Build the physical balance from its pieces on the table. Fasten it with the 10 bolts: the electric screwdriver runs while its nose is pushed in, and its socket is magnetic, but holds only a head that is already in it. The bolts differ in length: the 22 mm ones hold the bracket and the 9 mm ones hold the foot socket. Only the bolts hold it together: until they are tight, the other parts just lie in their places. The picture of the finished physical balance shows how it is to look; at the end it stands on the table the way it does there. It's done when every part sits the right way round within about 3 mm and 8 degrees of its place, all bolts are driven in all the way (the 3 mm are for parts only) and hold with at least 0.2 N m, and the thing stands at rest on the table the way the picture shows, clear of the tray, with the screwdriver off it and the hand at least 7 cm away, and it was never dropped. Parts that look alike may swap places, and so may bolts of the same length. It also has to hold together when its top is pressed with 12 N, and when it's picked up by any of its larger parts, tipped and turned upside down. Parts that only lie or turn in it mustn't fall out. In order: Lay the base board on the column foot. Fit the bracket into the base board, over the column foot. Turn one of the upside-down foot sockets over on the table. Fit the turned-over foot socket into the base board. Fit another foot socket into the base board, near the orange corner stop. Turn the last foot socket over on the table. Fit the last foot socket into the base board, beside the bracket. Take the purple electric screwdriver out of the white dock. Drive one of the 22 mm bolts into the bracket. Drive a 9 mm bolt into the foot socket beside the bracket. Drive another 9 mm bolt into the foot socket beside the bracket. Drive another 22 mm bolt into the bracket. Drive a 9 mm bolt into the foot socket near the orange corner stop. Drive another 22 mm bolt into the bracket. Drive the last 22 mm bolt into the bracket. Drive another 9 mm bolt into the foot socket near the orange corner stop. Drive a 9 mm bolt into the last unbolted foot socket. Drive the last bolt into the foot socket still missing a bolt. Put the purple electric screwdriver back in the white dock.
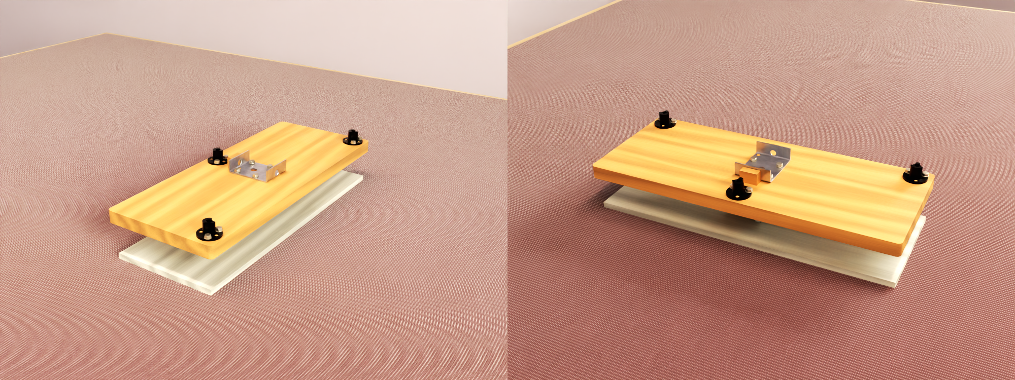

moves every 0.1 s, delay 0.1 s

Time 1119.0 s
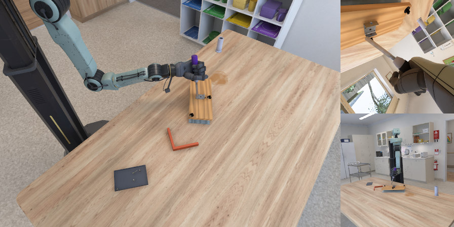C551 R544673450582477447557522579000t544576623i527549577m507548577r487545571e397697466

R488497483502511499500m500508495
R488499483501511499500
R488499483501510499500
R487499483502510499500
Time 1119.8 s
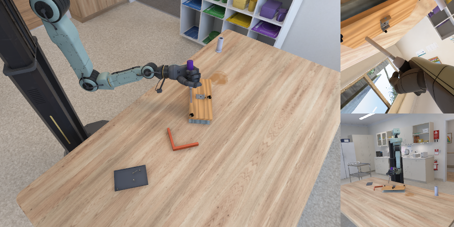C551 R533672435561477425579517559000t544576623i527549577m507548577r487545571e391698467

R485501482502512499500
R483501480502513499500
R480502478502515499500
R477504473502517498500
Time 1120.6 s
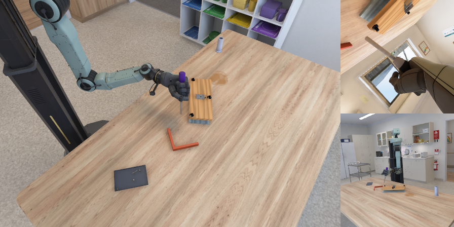C551 R512675411519479404598509517000t544576623i527549577m507548577r487545571e388698467

R473507472503520498500
R473506473503520498500
R473506473503520498500
R473505473503520498500
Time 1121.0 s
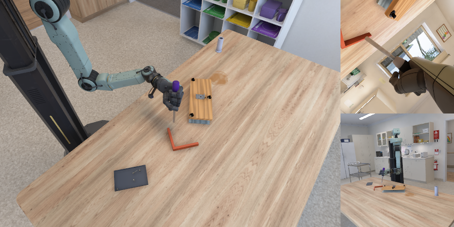C551 R499678399490482402599506489000t544576623i527549577m507548577r487545571e391698467

R473505473503520498500r499501498
R473505473503520498500
R473507474503520498500
R474507476503519497500
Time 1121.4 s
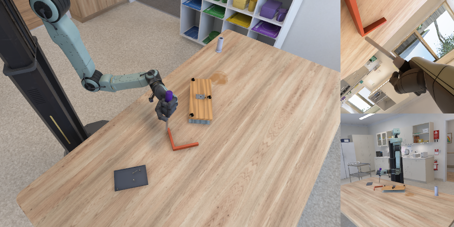C551 R486680388462485409592504461000t544576623i527549577m507548577r486545571e396697466

R474506476503519497500
R474506476504519497500r500502498
R474506477504520498500
R474506478503520498500
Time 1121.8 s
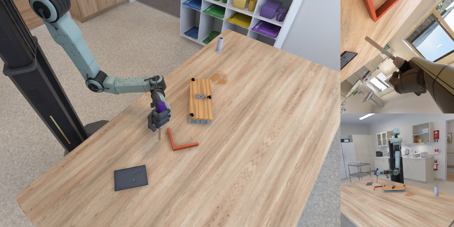C551 R474683378437490423577502437000t544576623i527549577m507548577r486545571e404696462

R473507478503519497500
R473507478504519497500r501502498
R473506477504519497500
R474505477503519497500
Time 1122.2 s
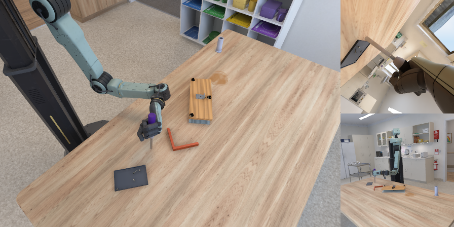C551 R461686369417494444556502417000t544576623i527549577m507548577r487545571e411693456

R475506478503519497500
R476506479503519497500
R477506480503519496500
R477506480503519496500r499501497
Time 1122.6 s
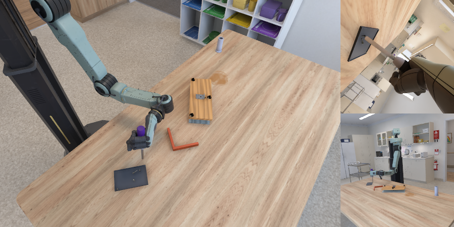C551 R450689361405499470530503405000t544576623i527549577m507548577r487545571e419689447

R477506480503519497500
R477505480503518497500
R481507483502515496500
R488511490501509497500
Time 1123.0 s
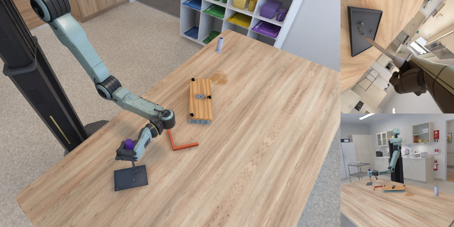C551 R440692353400502497504506400000t544576623i527549577m507548577r486545571e426682435

R495511496501504498500
R499506500
Rm500508496
hold
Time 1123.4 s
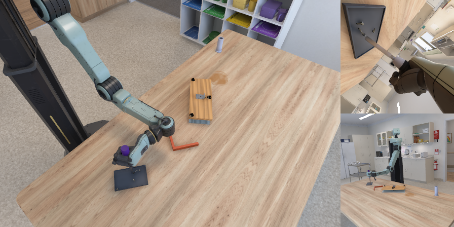C551 R439695352400503500500506400000t544576623i527549577m507548577r486545571e427681434

R499499500500500498500
hold
Rr500502498
R500500500499500499500
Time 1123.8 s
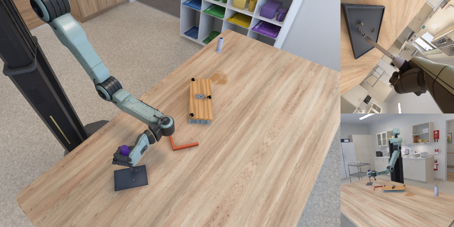C551 R439695352400504500500507400000t544576623i527549577m507548577r486545571e427681434

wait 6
Rm500507495
R500499501
hold
Rr501501497
hold
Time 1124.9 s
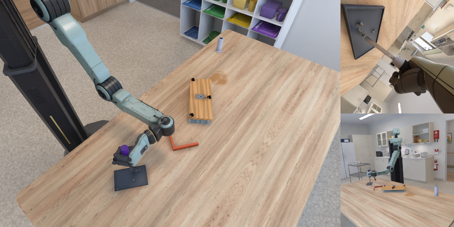C551 R439695353400505500500506400000t544576623i527549577m507548577r487545571e427681434

Ri500508493
Rm499508495
hold
Rr499502498
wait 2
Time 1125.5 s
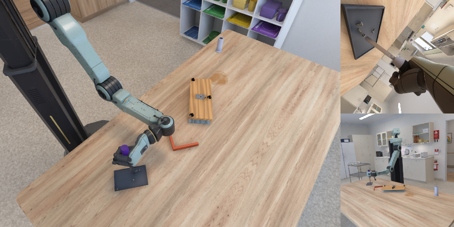C551 R439695352400505500500506400000t544576623i526549577m506548577r487545571e427681434

hold
Ri501507493
hold
hold
Rm500508496
hold
hold
Rm501507495
hold
Ri501507493r500501497
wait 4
Rm499508496
hold
hold
hold
Rr500502498
hold
R501500500
R502503501500498499500
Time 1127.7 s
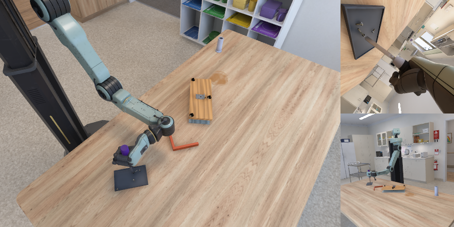C551 R439695352400505500500506400000t544576623i527549577m507549577r487545571e427681434

R501504502m500507495
R499505501
R497504498499496499500
R495502494499489499500
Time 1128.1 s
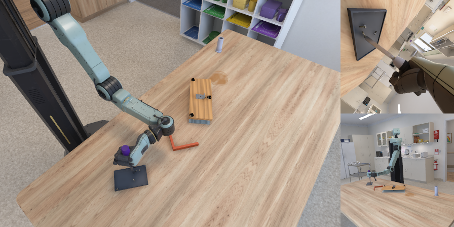C551 R439697352400505498503506400000t544576623i527549577m507548577r487545571e425682435

R494502492500484500500
R494502491500482501500
R495502491500482501500
R496501491500482501500
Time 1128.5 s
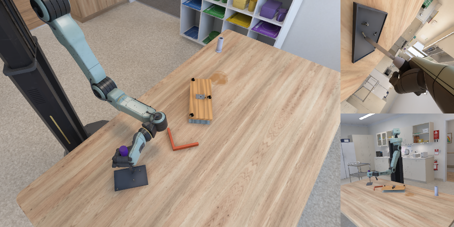C551 R437698348403507475526505403000t544576623i527549577m507548577r487545571e414690443

R497500491499482501500m500507496
R497501491499482502500
R498501491499481502500
R498501491500481501500
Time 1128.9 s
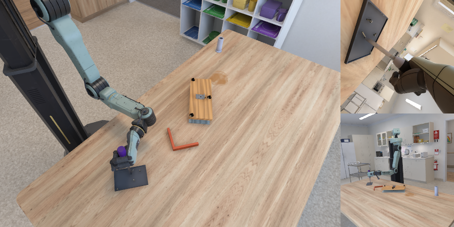C551 R437698342414506450550505414000t544576623i527549577m507548577r487545571e402695451

R498501491500481501500
R499501492499482501500
R500501492499482501500r500501497
R501501492499481501500
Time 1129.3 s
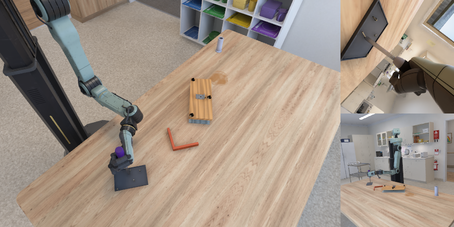C551 R437698338430507429572504430000t544576623i527549577m507548577r487545571e391698458

R501501493499481501500
R501502493499481501500
R501502494500482501500
R501502495500484501500
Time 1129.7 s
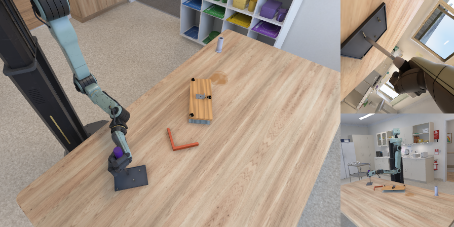C551 R439698334452507412588504452000t544576623i527549577m507548577r487545570e384698464

R502502495499486501500
R502502496499487501500
R501502497499489501500
R500502497499491501500r500502498
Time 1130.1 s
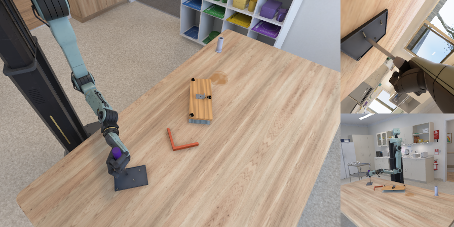C551 R441698331471507405596503471000t544576623i527549577m507548577r487545570e382699466

R500502498499493501500
R500501498499493501500
R501502498499493501500
R500502499499493501500i501508494
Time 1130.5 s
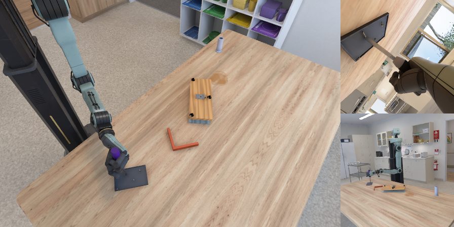C551 R442698331482507402598503482000t544576623i527549577m507548577r487545571e381699467

R501502499499494501500
R501503499499494502500
R502502499499493501500
R502502499500492501500
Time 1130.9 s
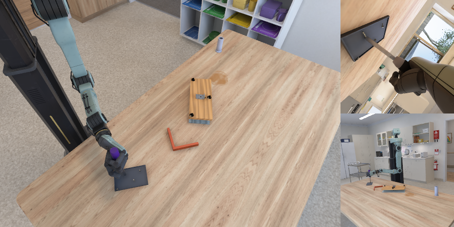C551 R443698330491506401600503491000t544576623i527550578m507548577r487545571e381699466

R503502499499491501500
R503503499499490501500i501507493
R502503499499490501500
R503502499499488501500
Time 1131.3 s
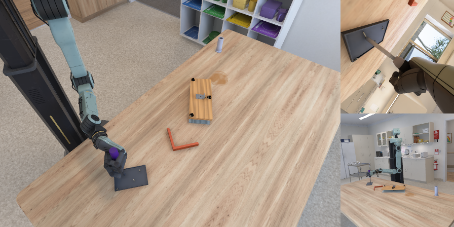C551 R445698330504506400600503505000t544576623i527550578m507548577r487545571e382699465

R504502499499484501500
R504502500499482501500
R503502501499482501500
R502502502499484500500
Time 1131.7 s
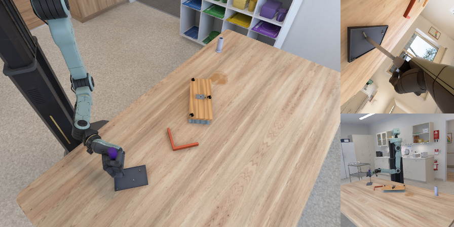C551 R447698330527506404596503527000t544576623i527549578m507548577r487545571e383698458

R501501503499485500500
R500500503498489501500
R499499502499494501500
R501497501500497501500
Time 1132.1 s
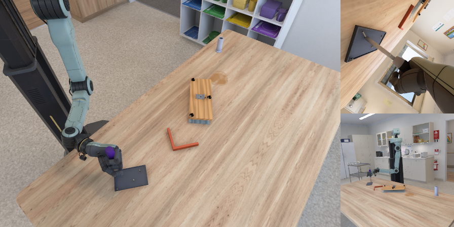C551 R448697332544504410590503544000t544576623i527549578m507548577r487545571e383698453

R503496500501499503500
R508499495504502507500
R513504489508504512500
R516506488509505515500r499501498
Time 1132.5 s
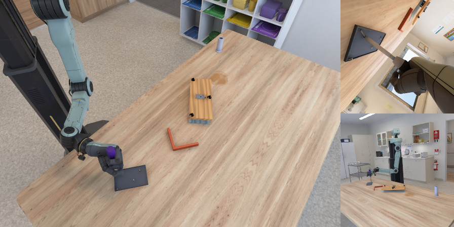C551 R451698330543511410589508544000t544576623i527549578m507548577r487545571e384697450

R516507488509505516500
R515509489510505516500
R514510489510506516500
R514512489509506516500
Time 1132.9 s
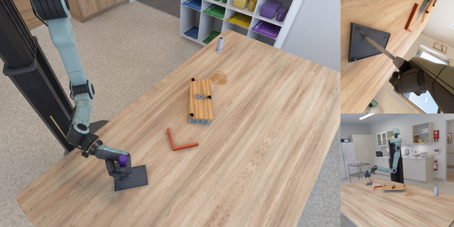C551 R457703325531532410589525539000t544576623i527549578m507548577r486545571e390694441

R513514490508505516500
R512515490508505516500
R511515491508505516500i501507492r500502498
R510515492508504516500
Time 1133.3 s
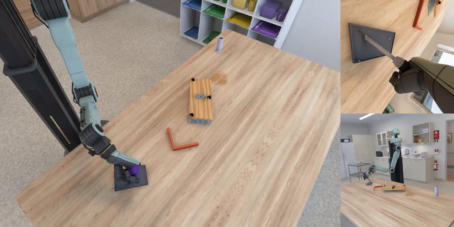C551 R462710320513547413583542535000t544576623i527549578m507548577r486545571e398690431

R509516493508504516500
R509516494508504517500r501501498
R508517494507503517500
R506518495507503517500i500507493
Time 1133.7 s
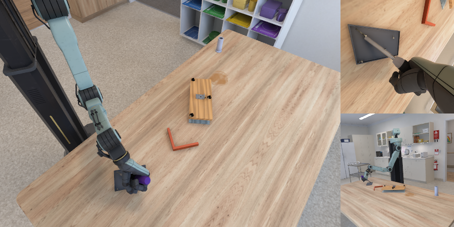C551 R465718317495557418572559536000t544576623i527549577m507548577r487545571e408683422

R504519496507503516500
R503512498505502511500
hold
hold
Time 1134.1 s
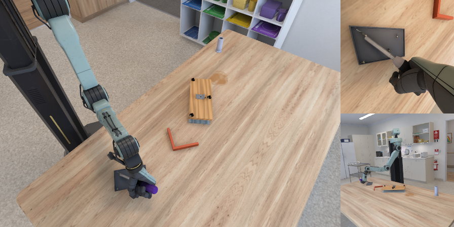C551 R466726315480559422560570538000t544576623i527549577m507548577r487545571e415678417

Rr499501497
hold
hold
R500499500501500500500i501507493
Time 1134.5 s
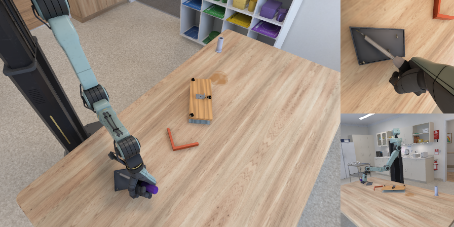C551 R466725315480560422561570538000t544576623i527549577m507548577r486545571e415678417

Rr500502498
hold
hold
hold
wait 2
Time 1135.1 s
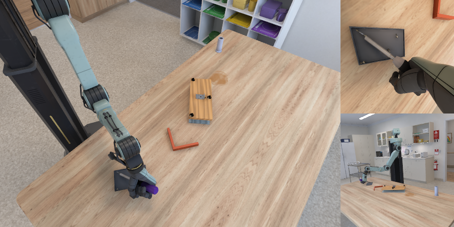C551 R466725315480560422561570538000t544576623i527549577m507548577r487545571e415678416

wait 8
Rr500502497
hold
hold
hold
hold
Rm500506495
hold
hold
Rr500501497
hold
Rm500507496
hold
hold
Rr500502498
hold
hold
hold
hold
hold
hold
hold
R501500501
R505501505501496500500
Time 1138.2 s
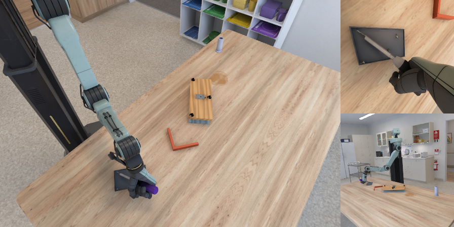C551 R466725315480560422561570538000t544576623i527549577m507548577r487545571e415678416

R510502509501491500500
R513503512501488500500
R513503512501488500500m500507496
R505502508500493499500
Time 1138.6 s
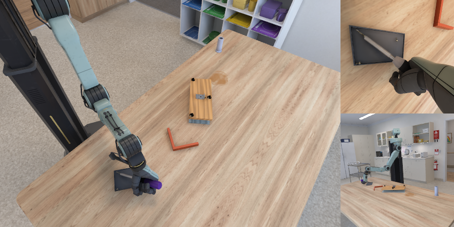C551 R472727320492561421553570548000t544576623i527549577m507548577r487545571e415679418

R496501504500498499500
R491501503
R490500502499501499500
R492497501493503501500
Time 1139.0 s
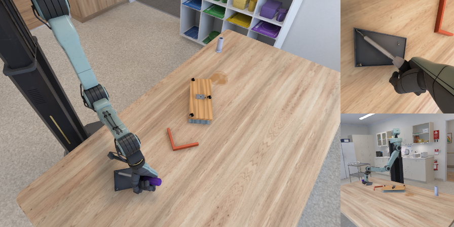C551 R469727321493561421553570549000t544576623i527549577m507548577r487545571e413681420

R493496500488506504500
R494494500486507506500
R495493501485507506500
R494494501485507505500
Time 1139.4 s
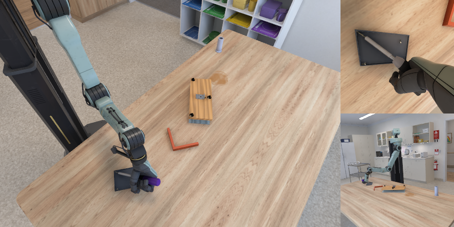C551 R467723320480544412550581529000t544576623i527549577m507548577r487545571e414683426

R494494501485507505500r500501498
R495494502485507506500
R495494503484507506500
R495493503484507506500r500501497
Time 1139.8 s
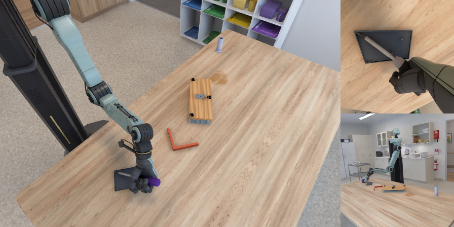C551 R464719320465522409545589505000t544576623i527549577m507548577r487545571e415685431

R495493503485506506500
R495494503485506506500
R496494504485506506500
R496493504485506506500
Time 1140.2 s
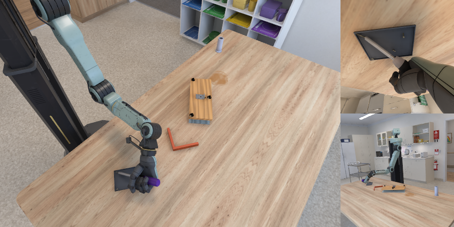C551 R462715321454499411535592480000t544576623i527549577m507548577r487545571e418685434

R496493505485506506500
R496493505485506506500
R496494505486506506500
R496494504491503504500i501508494
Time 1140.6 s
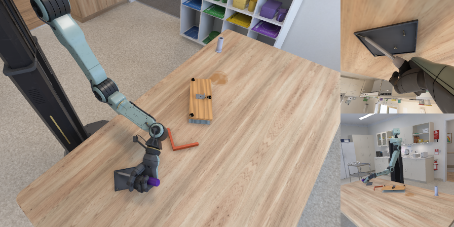C551 R461711323445477420524588458000t544576623i527549577m507548577r487545571e423683433

R496494503496500502500
R495495503
R496496502
R498497501
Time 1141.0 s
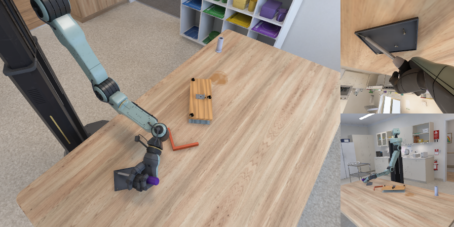C551 R460709324444473422523586454000t544576623i527550578m507548577r487545570e422683434

R500498501502498501500
R502500499506496500500
R503501496510494498500i501507493
R503502494513492495500
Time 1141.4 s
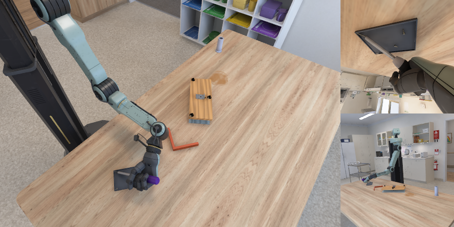C551 R461709323447480418526589462000t544576623i527550578m507548577r487545571e421684435

R504504494514491494500
R504505496515492494500i500507493
R504505497515492494500
R504506497515492493500m499507496
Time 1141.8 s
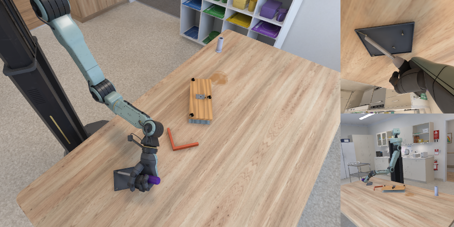C551 R464713321458503409538591485000t544576623i527549578m507548577r487545570e417685434

R504506497515492493500
R505506497515492493500
R505506498515492493500r499502498
R505506498515492494500
